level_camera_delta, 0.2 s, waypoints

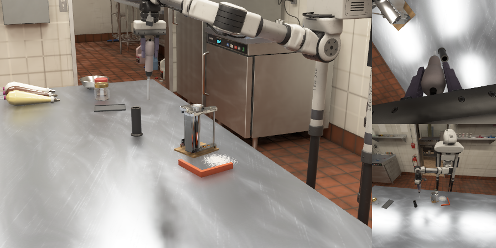R -136 311 1846, -4 100 4, -95 -3 -30, 35. Base. Camera 648, 0 30 95, 100 1 0

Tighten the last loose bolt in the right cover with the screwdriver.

R521493477506438495490 B500500500
